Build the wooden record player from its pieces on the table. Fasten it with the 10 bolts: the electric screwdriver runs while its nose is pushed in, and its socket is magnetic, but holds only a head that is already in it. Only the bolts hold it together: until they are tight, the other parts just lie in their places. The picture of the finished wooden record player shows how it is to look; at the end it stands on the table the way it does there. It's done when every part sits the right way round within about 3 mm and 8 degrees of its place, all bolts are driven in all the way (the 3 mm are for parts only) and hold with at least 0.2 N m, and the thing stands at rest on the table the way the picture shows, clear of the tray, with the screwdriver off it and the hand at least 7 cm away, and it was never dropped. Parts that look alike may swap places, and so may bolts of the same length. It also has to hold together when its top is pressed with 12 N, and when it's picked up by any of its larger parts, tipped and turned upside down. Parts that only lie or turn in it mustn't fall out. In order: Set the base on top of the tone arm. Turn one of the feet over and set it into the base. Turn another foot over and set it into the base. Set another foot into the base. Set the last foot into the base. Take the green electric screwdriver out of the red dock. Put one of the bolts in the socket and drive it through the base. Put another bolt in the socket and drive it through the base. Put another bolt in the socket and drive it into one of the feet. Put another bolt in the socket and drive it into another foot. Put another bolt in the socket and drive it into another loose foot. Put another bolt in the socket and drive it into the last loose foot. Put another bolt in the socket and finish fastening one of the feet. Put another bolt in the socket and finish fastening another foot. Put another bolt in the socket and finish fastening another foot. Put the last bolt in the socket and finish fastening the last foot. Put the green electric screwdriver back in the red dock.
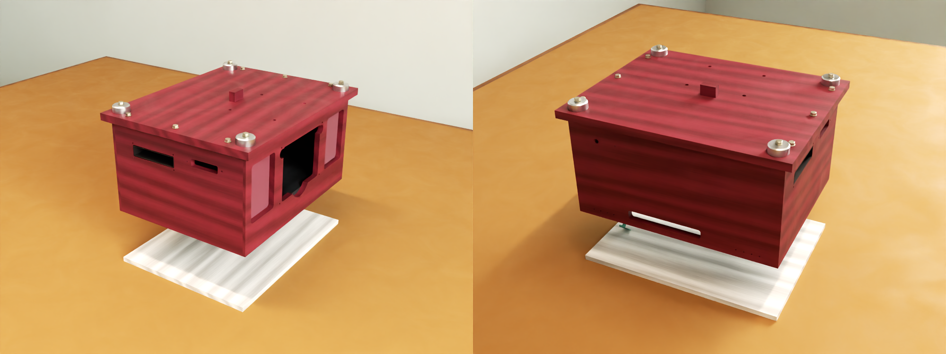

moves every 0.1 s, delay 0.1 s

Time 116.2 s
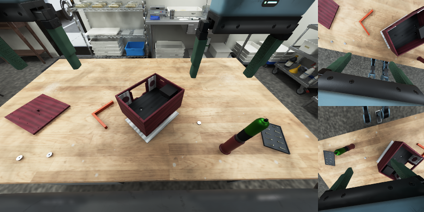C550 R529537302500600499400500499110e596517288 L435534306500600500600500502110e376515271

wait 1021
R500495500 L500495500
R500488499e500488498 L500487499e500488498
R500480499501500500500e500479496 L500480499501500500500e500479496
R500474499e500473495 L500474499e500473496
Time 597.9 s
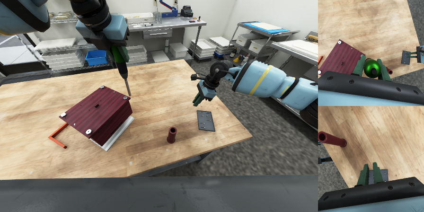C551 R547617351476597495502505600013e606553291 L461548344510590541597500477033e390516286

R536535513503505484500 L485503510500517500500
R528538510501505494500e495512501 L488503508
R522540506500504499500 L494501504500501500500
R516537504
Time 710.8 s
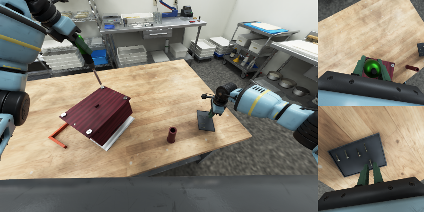C551 R578646351499600500523500597013e610570284 L418553370520591537587500451033e393555294

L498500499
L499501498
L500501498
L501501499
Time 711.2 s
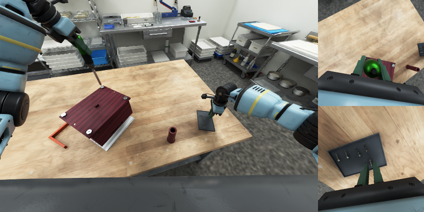C551 R578646351499600500523500597013e610570284 L418554370520590537587500451033e392555294

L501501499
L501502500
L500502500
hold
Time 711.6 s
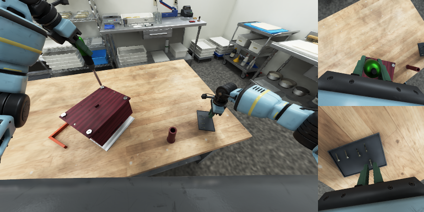C551 R578646351499600500523500597013e610570284 L418555370520590537587500451033e392556294

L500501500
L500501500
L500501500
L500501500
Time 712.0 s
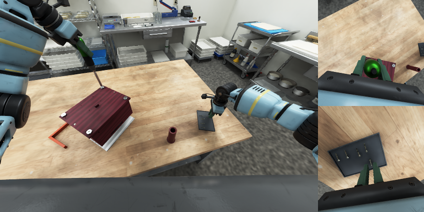C551 R578646351499600500523500597013e610570284 L418556370520590537587500451033e392557293

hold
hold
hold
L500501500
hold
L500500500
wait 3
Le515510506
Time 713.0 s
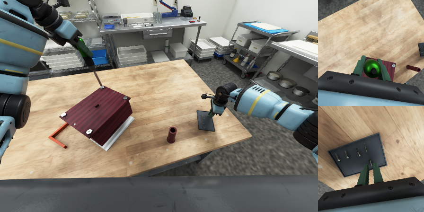C550 R578646351499600500523500597013e610570284 L418556370520590538587500451033e392557293

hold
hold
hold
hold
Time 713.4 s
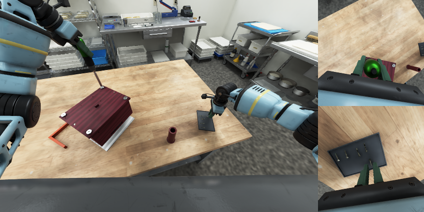C551 R578646351499600500523500597013e610570284 L418556370520591537587501451033e396560295

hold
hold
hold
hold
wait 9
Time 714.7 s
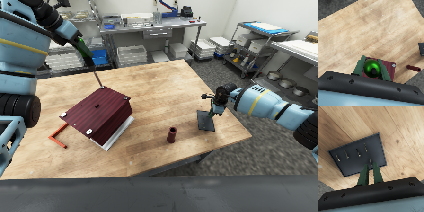C551 R578646351499600500523500597013e610570284 L418556370520591537587501451033e396560295

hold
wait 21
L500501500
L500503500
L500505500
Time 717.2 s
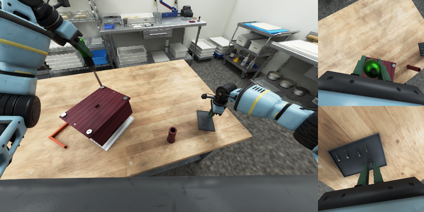C551 R578646351499600500523500597013e610570284 L418556370520591537587501451033e396560295

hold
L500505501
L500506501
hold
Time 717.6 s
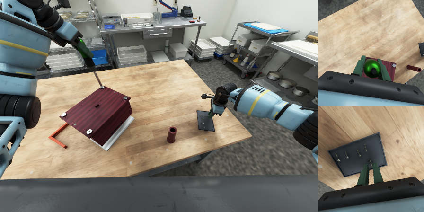C550 R578646351499600500523500597013e610570284 L418556370520590538587501451033e395560295

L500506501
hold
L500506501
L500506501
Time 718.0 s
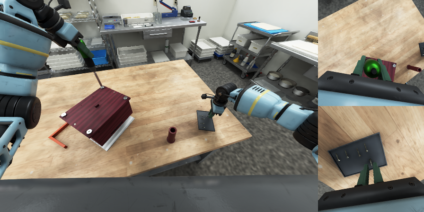C550 R578646351499600500523500597013e610570284 L418557370520590538587501451033e395561295

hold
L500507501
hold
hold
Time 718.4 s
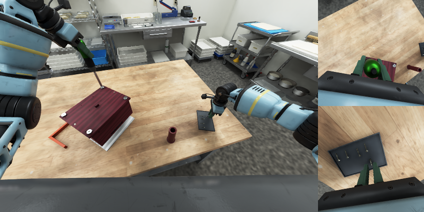C550 R578646351499600500523500597013e610570284 L418557370520590538587501451033e395561295

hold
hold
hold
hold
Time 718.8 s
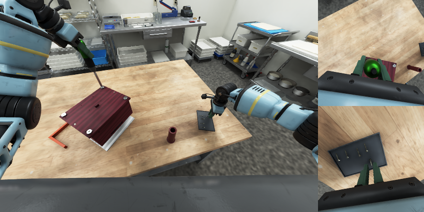C550 R578646351499600500523500597013e610570284 L418557370520590538587501451033e395561295

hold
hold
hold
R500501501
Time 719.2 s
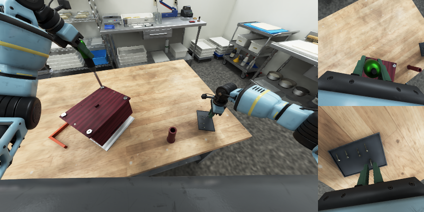C550 R578646351499600500523500597013e610570284 L418557370520590538587501451033e395561295

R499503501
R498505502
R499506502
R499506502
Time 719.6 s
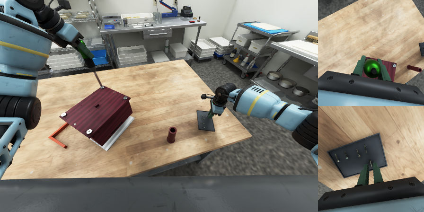C550 R578647351499600500523500597013e609571284 L418557370520590538587501451033e395561295

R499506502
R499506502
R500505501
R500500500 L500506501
